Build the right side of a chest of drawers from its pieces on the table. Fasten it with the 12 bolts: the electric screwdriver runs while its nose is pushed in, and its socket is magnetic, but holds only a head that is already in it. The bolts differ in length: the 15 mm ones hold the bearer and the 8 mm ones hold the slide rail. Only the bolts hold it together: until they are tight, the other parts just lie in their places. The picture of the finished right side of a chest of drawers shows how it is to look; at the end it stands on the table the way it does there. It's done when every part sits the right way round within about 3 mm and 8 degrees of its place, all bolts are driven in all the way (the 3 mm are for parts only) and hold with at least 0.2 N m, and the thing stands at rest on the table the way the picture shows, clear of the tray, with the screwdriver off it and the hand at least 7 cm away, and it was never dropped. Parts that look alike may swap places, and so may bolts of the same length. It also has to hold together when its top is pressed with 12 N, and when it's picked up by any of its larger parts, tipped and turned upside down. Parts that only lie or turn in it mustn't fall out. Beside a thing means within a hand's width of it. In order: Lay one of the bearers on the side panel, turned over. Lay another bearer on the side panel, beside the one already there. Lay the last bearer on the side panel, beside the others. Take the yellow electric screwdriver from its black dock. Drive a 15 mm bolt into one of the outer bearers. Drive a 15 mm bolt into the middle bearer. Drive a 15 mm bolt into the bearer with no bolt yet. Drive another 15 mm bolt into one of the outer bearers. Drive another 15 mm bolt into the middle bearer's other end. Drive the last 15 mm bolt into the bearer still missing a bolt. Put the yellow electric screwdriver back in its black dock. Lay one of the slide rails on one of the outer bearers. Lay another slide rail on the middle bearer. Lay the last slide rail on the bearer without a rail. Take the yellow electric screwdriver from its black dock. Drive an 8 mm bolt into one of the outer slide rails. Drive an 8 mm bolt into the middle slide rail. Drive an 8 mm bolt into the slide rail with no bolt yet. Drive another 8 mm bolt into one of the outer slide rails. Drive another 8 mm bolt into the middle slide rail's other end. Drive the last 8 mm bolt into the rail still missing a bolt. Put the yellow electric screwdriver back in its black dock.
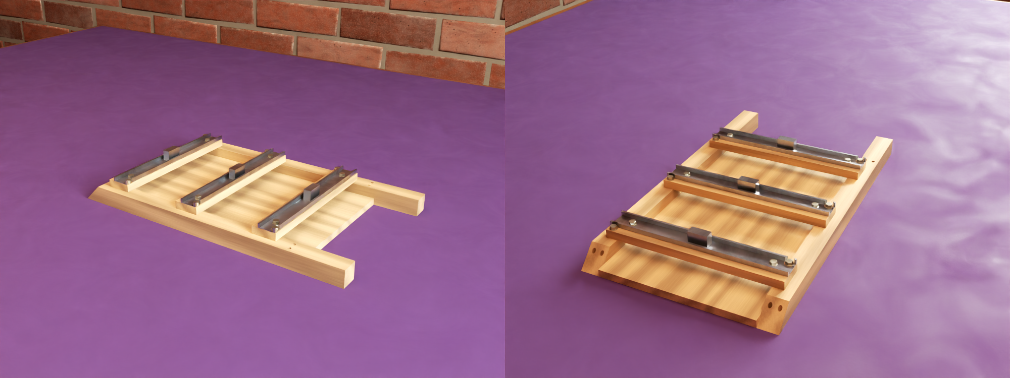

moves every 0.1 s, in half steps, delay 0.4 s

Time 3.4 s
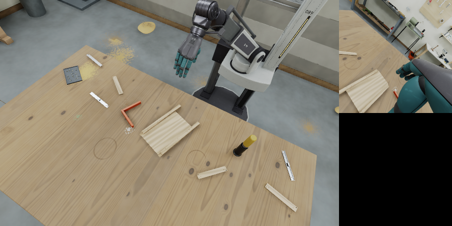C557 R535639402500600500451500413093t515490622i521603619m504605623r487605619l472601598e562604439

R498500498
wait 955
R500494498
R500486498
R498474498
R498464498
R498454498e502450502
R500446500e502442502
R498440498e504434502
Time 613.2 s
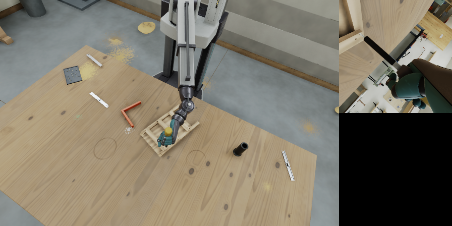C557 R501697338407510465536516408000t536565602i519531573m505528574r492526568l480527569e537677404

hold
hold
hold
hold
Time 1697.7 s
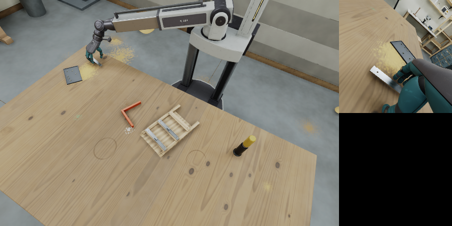C557 R389730509500600500433500425060t515510622i521585623m504585623r488585620l472587605e429674530

R502500502
R506500504
R508498506
R510496505
R511494509
R509496512
R507496510
R509496510
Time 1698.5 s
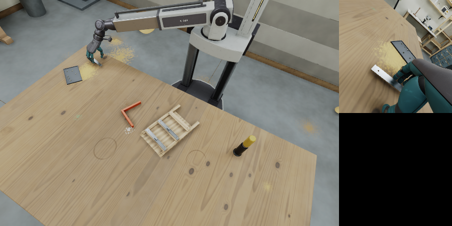C557 R390730510500600500433500425060t515510622i521585623m504585623r488585620l472587605e430674531

R509496510
R509498510
R509498510
R511496509m500498499
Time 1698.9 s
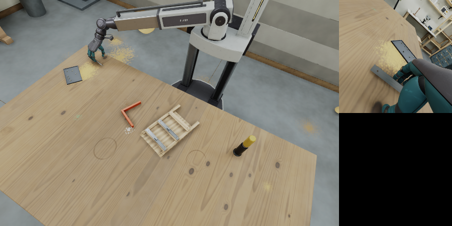C557 R392729513500600500433500426060t515510622i521585623m504585623r488585620l472587605e432673533

R511496509500500500500
R511496509
R506490506m500497500
R502480502
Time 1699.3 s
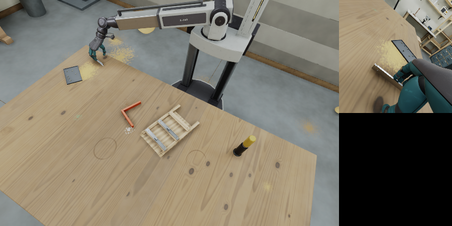C557 R394729515500600500433500425062t515510622i521586623m504587623r488585620l472587605e434673535

R502464498m500499500
R502456496m500501500
R502472496
R500490498
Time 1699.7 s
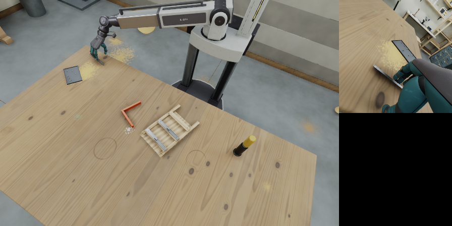C557 R396727517500600499433499425060t515509622i521585623m504585622r488585620l472587605e435671537

hold
hold
hold
hold
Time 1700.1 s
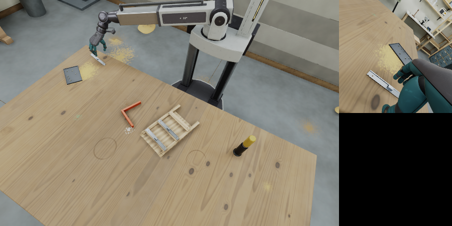C557 R396720517500600499433499425060t515510622i521585623m504585622r488585620l472587605e436666536

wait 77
Rt500498500i499503500m500495500r500499500
Rt500492501i497510499m500478493r500484497l501493502
Rt500485500i495515497m501462480r501464486l504471499
Rt500483499i495514496m502462473r502455470l508454484
Ri497509497m502474473r503463464l508456468
Rr502482477l506474467
Rm501495490r501495491l503493482
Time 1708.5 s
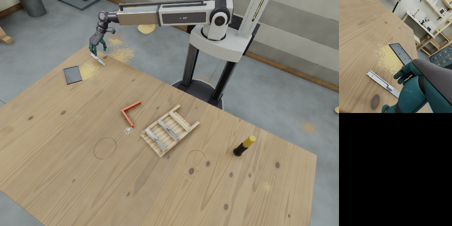C557 R396720517500600499433499425061t515505623i519591622m504571619r488576619l472583606e436666536

Rr500499497l502498494
Rm500499498r500498494l501499496
Rr500499497l501499498
Rr500499497l501500498
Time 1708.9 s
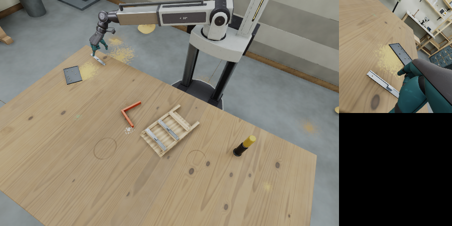C557 R396720517500600499433499425065t515491622i515603619m506538590r491533584l480533576e436665536

Rr500500498l500500499
Rt500501500l500500499
R500492496500512500500t500505500i500497501
R496482496500532500500t501509500i500494502
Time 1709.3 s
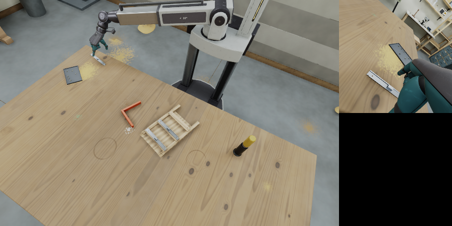C557 R396720517500600499433499425064t515490622i515603619m506537587r491532580l482533571e436666536

R494478494500548502500t501511500i500491502
R492476492500558502500t500511500i500490502
R490478493502564502500t500511500i500491502
R489482491502568502500t500511500i500495501
R489490491502570502500t500509500i500495501
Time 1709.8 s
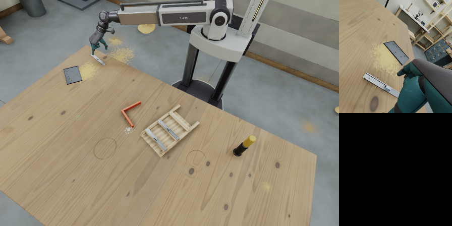C557 R395718517500600499420499440053t515499622i515597620m506537587r491532579l482532570e439663533

R489494491500570502500t500507500i500493501
R489502491502570504500i500491501
R489508491502570504500t500504500i500489500
R491516490502568502500t500504500i500489500
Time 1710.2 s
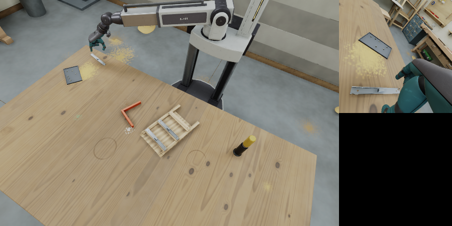C557 R393714515499600500401499484036t515512622i516588622m506537587r491532579l482532570e445660522

R492522494502566500500t500505500i500491500
R494524494502558502500t500506500i500497500
R494524494502550502500t500497500i500498500
R496518496502536500500t501510497i501484497m500499498r501499497l501500498
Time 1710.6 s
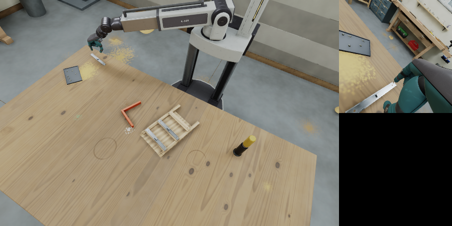C557 R391716514498600500406498534024t515517622i516576623m506537587r491532579l482532570e444662509

Rt502526491i504469491m500498496r501499496l501499496
R500500498502504500500t504536486i506463486m500498496r500499496l502499496
Rt502523491i503480492m500498496r500499496l502499496
R500500498t499485505i497523505m500501503r500500502l500501502
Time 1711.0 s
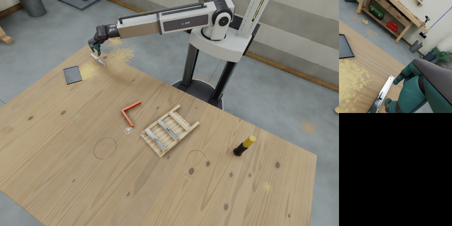C557 R389720513497600501424497565017t515521622i516569623m506536587r491532578l482532570e439666500

Rm500502504l500500504
Rt499485505i497520504
Ri498508501l500501502
Rl500501501
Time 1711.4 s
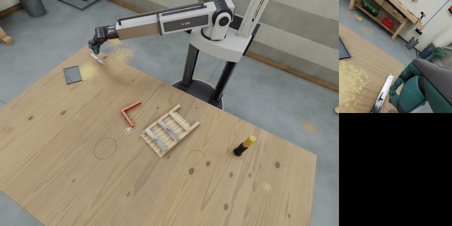C557 R389721514497600502425497566000t516539617i519551619m506534583r492531575l483531566e438666499

hold
Rl500500501
hold
hold
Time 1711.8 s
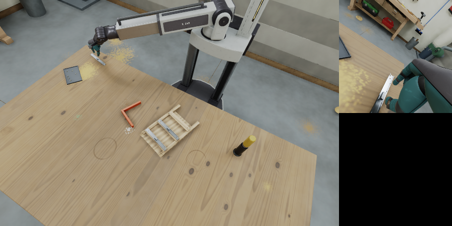C557 R389721514497600502425497566015t515524622i515571623m506536587r492531578l482532570e438666499

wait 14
R500500498
R500516496
R500536496
R500544498
R504540500
R504524498
R502510498
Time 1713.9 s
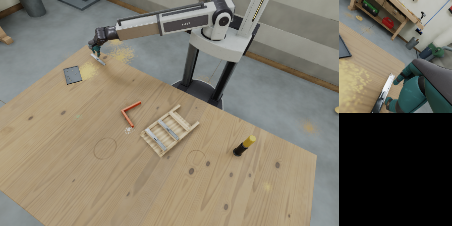C557 R389724513497600502425497566015t515524622i515571623m506536587r492531578l482532570e438670499

hold
hold
hold
hold
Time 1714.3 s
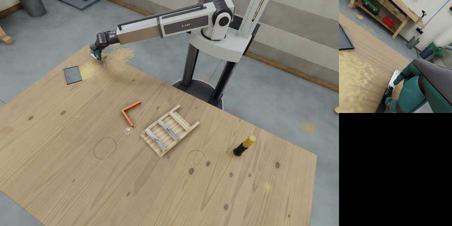C557 R390730513497600502425497566015t515524622i515571623m506536587r492531578l482532570e438674499

hold
hold
hold
R500502498
R502504498
R502506498
R500500498
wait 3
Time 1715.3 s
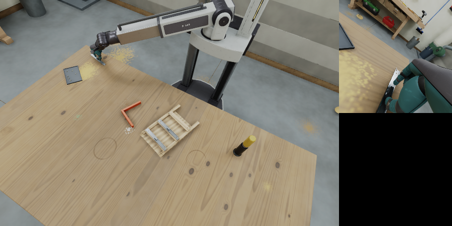C557 R390730513497600502425497566014t515524622i515571623m506536587r492531578l482532570e438675499

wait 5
Rt500501500
Rt500505500i500497500
Ri500496500
Rt500505500i500496500
Rt500504500i500495500
Rt500504500i501495499
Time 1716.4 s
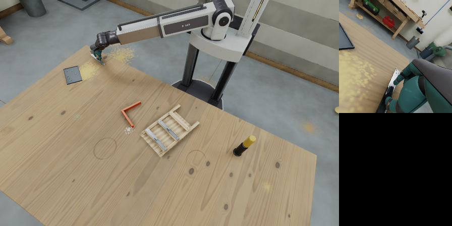C557 R390730513497600502425497566014t515525622i515571623m506536587r492531578l482532570e438675499

Rt500504500i501495499
Rt500504500i500498500
Rt500504500i500502500
Rt500502499i499504500
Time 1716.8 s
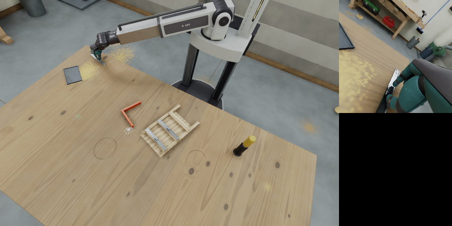C557 R390730513497600502425497566005t515531622i515565623m506536587r492531578l482532570e438675499

Rt500506498i500499500m500499498r500500498l500500499
Rt501510496i501493498m500498496r500499496l501499497
R500500498t501510496i501491498m500498496l502499496
Rt501511496i501490498m500498496r500499496l502499496
